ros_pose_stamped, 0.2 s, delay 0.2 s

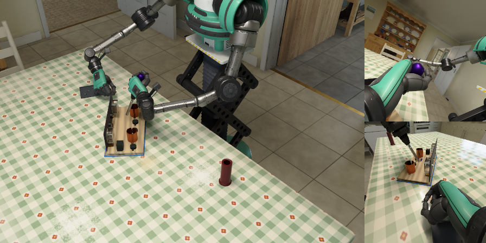R 437 -200 27, -48 33 -81, 60 80 -3, 0, tips 17 39 106, 19 52 108, 6 43 69, -10 41 61, -21 40 55. L 359 -19 193, -76 -62 -19, -50 75 -43, 0, tips 36 -63 103, 20 -37 69, 5 -35 69, -9 -31 66, -22 -29 64. Base. Camera 988 1220 1069, -43 -64 -63, -83 56 -1
right_pose: {position: {x: 0.4370, y: -0.1996, z: 0.0267}, orientation: {x: -0.304, y: -0.902, z: -0.083, w: 0.297}}
right_gripper: {position: 0.0000}
right_thumb: {thumb_x: 0.0166, thumb_y: 0.0391, thumb_z: 0.1058}
right_index: {index_x: 0.0191, index_y: 0.0520, index_z: 0.1079}
right_middle: {middle_x: 0.0063, middle_y: 0.0434, middle_z: 0.0688}
right_ring: {ring_x: -0.0103, ring_y: 0.0410, ring_z: 0.0609}
right_little: {little_x: -0.0213, little_y: 0.0401, little_z: 0.0553}
left_pose: {position: {x: 0.3589, y: -0.0190, z: 0.1931}, orientation: {x: 0.088, y: -0.768, z: 0.341, w: 0.536}}
left_gripper: {position: 0.0000}
left_thumb: {thumb_x: 0.0355, thumb_y: -0.0633, thumb_z: 0.1029}
left_index: {index_x: 0.0197, index_y: -0.0365, index_z: 0.0694}
left_middle: {middle_x: 0.0051, middle_y: -0.0353, middle_z: 0.0694}
left_ring: {ring_x: -0.0092, ring_y: -0.0310, ring_z: 0.0655}
left_little: {little_x: -0.0216, little_y: -0.0294, little_z: 0.0636}
base: {forward: 0.0000, left: 0.0000, turn_left: 0.000}

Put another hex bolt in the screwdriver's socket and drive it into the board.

right_pose: {position: {x: 0.4347, y: -0.1628, z: 0.0251}, orientation: {x: -0.247, y: -0.902, z: -0.093, w: 0.341}}
right_thumb: {thumb_x: 0.0166, thumb_y: 0.0409, thumb_z: 0.1049}
right_index: {index_x: 0.0191, index_y: 0.0491, index_z: 0.1068}
right_middle: {middle_x: 0.0062, middle_y: 0.0434, middle_z: 0.0686}
right_ring: {ring_x: -0.0104, ring_y: 0.0412, ring_z: 0.0607}
right_little: {little_x: -0.0212, little_y: 0.0399, little_z: 0.0555}
left_pose: {position: {x: 0.2916, y: -0.0498, z: 0.1898}, orientation: {x: -0.087, y: -0.854, z: 0.266, w: 0.439}}
left_thumb: {thumb_x: 0.0342, thumb_y: -0.0649, thumb_z: 0.1020}
left_index: {index_x: 0.0213, index_y: -0.0465, index_z: 0.0565}
left_middle: {middle_x: 0.0054, middle_y: -0.0432, middle_z: 0.0583}
left_ring: {ring_x: -0.0092, ring_y: -0.0400, ring_z: 0.0515}
left_little: {little_x: -0.0215, little_y: -0.0395, little_z: 0.0477}
base: {forward: -0.0001, left: 0.0000, turn_left: 0.000}
